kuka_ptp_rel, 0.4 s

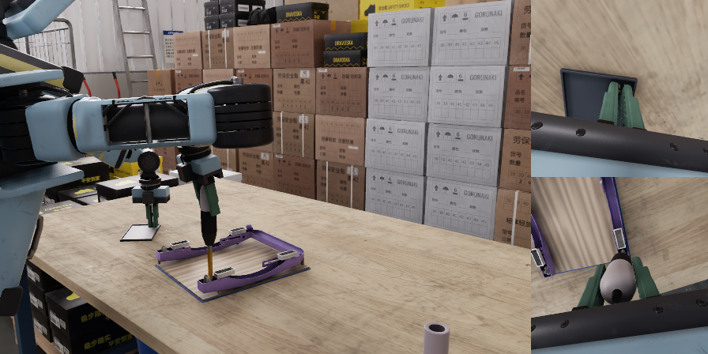R joints 118 55 -98 131 78 -84 86, 413 -222 210, 21 -2 -98, -15 -99 -1, 35. L joints 100 36 -107 64 92 -65 -109, 586 318 15, 0 -1 -100, 67 -74 0, 6. Torso joints 445. Base. Camera -234 -1089 514, 67 71 -22, 72 -69 -2

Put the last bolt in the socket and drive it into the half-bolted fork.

R: PTP_REL {A1 -0.33, A2 0.15, A3 -0.15, A4 0.05, A5 -0.43, A6 0.19, A7 -0.03}
R: GRIP(0.0)
L: GRIP(6.5)
